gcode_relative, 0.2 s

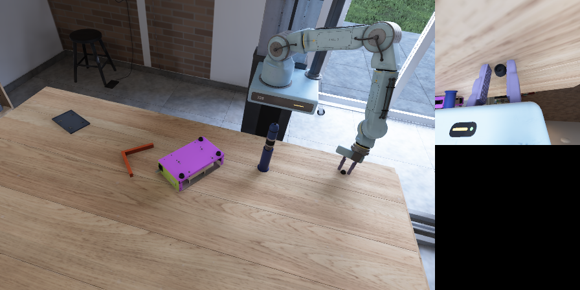R 449 371 16, 38 -14 -91, 34 94 0, 27. Base. Camera 1322 -8 825, -71 -14 -69, -26 96 7

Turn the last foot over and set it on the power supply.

G91 G1 X-0.2 Y0.1 Z-0.7 A0.0 B-0.1 C0.0 S15.0
